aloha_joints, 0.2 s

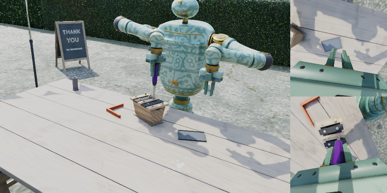R joints 115 14 -101 103 134 -96 46, 420 -8 276, 1 0 -100, -93 38 -1, 28. L joints 80 65 -66 119 130 -125 94, 418 311 238, 0 0 -100, 1 100 0, 20. Torso joints 317. Base. Camera 1628 648 692, -80 -47 -38, -52 85 4
[1.392, 1.142, -1.159, 2.073, 2.277, -2.173, 1.649, 0.18, 2.016, 0.252, -1.761, 1.789, 2.339, -1.672, 0.807, 0.25, 0.317, 0.000, 0.000, 0.000]

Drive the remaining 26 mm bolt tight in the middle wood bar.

[1.392, 1.141, -1.159, 2.069, 2.277, -2.174, 1.645, 0.18, 2.007, 0.247, -1.768, 1.784, 2.339, -1.671, 0.804, 0.00, 0.317, 0.000, 0.000, 0.000]
